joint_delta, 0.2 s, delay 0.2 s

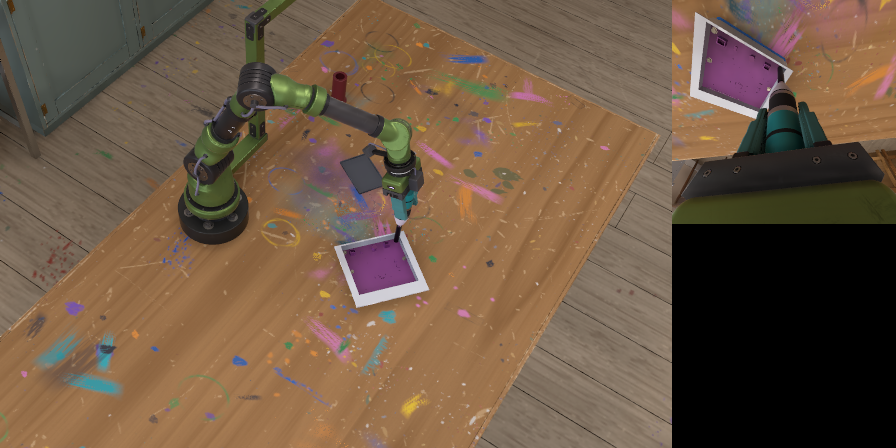R joints -4 19 27 101 -35 59 21, 415 188 169, 24 2 -97, -6 100 0, 40. Camera 841 -889 1657, -29 51 -81, 83 56 6

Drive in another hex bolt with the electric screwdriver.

R453504462486469534650491
